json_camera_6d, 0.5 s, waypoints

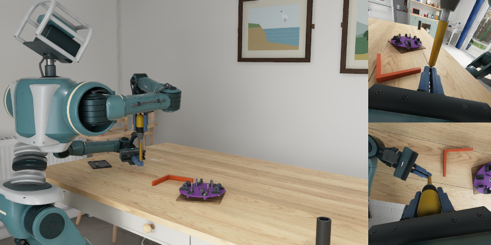R -190 26 1903, -1 99 15, 95 5 -32, 36. L -195 180 1933, 44 34 -83, -89 7 -44, 4. Base. Camera 543, 0 -99 -14
{"right": {"position": [-0.190, 0.026, 1.903], "rotation": [0.327, -0.138, 0.935, 0.945, 0.054, -0.322], "gripper": 0.036}, "left": {"position": [-0.195, 0.180, 1.933], "rotation": [0.090, -0.937, -0.337, -0.893, 0.074, -0.445], "gripper": 0.004}, "base": [0.000, 0.000, 0.000]}

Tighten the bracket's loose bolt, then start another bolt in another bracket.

{"right": {"position": [-0.190, 0.026, 1.903], "rotation": [0.327, -0.139, 0.935, 0.945, 0.054, -0.322], "gripper": 0.000}, "left": {"position": [-0.195, 0.169, 1.933], "rotation": [0.090, -0.937, -0.338, -0.893, 0.074, -0.445], "gripper": 0.000}, "base": [0.000, 0.000, 0.000]}
